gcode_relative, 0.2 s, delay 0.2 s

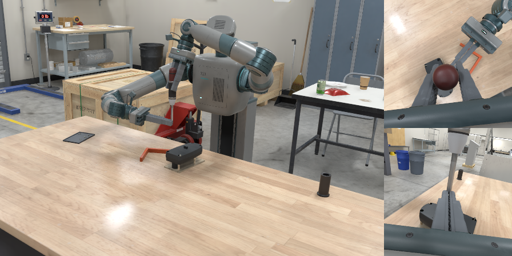R 555 56 185, -34 93 -13, 94 35 0, 1. L 556 63 346, 33 -12 -94, -34 -94 0, 33. Camera 1917 1129 730, -78 -54 -31, -58 81 3

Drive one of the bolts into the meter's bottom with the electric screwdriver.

T1 G91 G1 X0.0 Y0.0 Z0.0 A0.0 B0.0 C0.0 S0.4
T2 G91 G1 X0.0 Y0.0 Z0.0 A0.0 B0.0 C0.0 S15.3
